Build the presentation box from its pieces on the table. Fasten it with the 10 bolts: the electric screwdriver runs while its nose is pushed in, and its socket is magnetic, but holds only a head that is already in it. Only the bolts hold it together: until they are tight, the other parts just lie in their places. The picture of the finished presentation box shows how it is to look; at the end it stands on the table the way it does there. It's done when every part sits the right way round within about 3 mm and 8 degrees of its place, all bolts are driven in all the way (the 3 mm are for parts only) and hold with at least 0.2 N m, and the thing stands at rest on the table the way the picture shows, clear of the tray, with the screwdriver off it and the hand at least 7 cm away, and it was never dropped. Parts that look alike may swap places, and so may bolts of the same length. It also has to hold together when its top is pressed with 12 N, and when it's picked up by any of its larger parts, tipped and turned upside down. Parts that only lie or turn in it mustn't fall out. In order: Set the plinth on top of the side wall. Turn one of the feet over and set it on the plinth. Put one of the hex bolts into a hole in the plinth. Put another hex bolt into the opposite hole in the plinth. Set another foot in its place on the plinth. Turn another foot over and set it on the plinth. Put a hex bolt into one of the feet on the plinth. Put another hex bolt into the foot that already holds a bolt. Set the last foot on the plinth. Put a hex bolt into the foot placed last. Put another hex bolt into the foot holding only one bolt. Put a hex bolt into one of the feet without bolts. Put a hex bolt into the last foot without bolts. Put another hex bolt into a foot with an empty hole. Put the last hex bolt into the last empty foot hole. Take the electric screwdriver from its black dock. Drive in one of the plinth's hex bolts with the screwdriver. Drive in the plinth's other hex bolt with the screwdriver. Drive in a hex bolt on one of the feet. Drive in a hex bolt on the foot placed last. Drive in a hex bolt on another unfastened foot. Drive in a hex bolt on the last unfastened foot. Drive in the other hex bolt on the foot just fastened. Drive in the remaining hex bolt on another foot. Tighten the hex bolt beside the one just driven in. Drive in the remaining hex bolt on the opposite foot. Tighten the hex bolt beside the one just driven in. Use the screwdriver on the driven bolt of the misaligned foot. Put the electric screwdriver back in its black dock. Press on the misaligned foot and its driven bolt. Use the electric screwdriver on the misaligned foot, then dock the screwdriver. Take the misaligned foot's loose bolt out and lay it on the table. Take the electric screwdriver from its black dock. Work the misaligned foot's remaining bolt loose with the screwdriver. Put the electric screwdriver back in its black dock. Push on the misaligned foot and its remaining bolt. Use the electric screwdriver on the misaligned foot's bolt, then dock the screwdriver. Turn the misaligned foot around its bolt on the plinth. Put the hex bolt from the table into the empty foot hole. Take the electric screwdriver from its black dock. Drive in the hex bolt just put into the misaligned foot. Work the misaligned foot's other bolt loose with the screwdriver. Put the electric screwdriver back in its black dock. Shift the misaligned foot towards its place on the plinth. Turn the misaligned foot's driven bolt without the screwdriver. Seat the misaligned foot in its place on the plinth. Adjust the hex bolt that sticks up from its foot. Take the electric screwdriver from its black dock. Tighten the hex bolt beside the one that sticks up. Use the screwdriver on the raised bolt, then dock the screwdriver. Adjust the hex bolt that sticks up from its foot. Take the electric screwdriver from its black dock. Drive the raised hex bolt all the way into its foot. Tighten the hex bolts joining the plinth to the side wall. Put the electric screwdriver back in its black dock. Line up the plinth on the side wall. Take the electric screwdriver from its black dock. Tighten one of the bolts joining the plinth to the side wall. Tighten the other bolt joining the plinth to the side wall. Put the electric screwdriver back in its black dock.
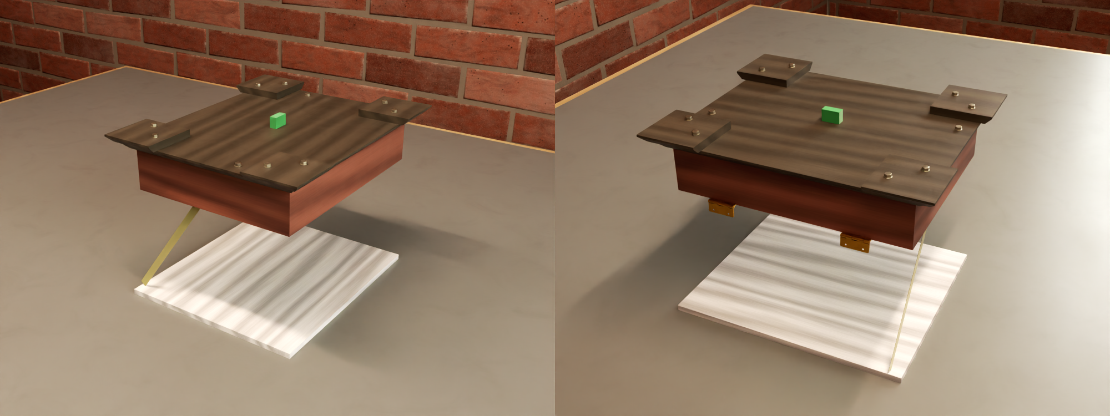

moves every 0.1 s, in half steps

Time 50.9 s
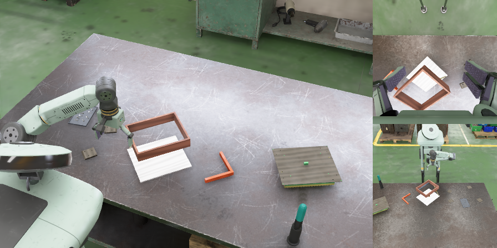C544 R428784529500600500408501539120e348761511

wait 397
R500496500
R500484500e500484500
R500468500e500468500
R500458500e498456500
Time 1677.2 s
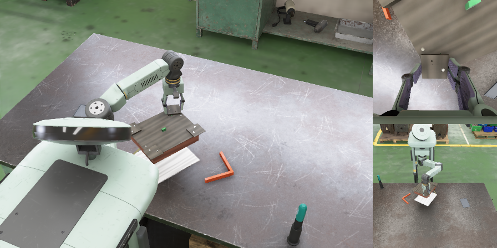C544 R480806601498600500402498480058e414765545

hold
hold
hold
hold
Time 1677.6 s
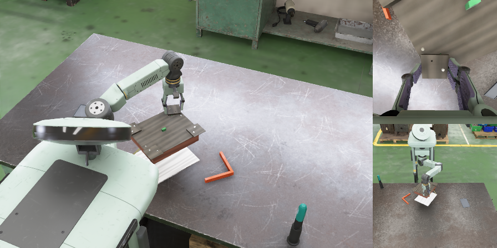C544 R480806601498600500402498480058e414765545

hold
hold
hold
hold
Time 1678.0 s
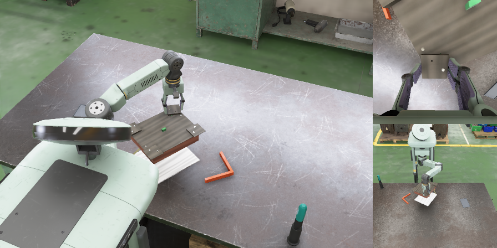C544 R480806601498600500402498480058e414765545

hold
hold
hold
hold
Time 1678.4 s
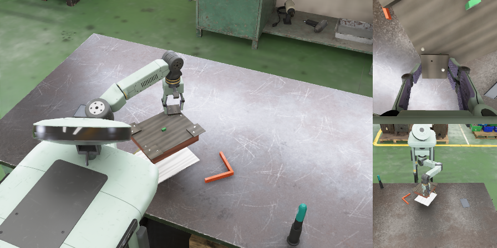C544 R480806601498600500402498480058e414765545

hold
hold
hold
hold
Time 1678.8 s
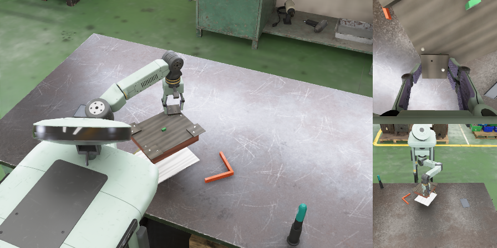C544 R480806601498600500402498480058e414765545

hold
R502506500500494500500
R502506500502494500500
R502508500
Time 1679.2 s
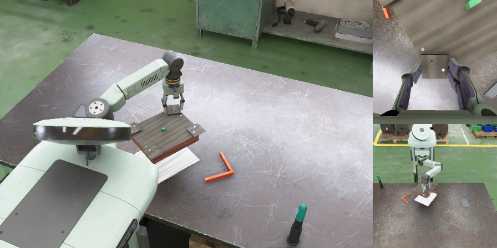C544 R480806601498600500402498480058e413765545

R500508500502496498500
R500510500504496497500
hold
R502510502502496498500
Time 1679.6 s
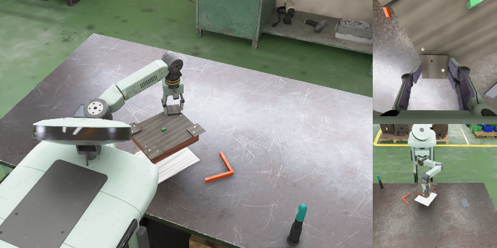C544 R480807601499600502402499479058e412765544

R502510502502496498500
hold
hold
hold
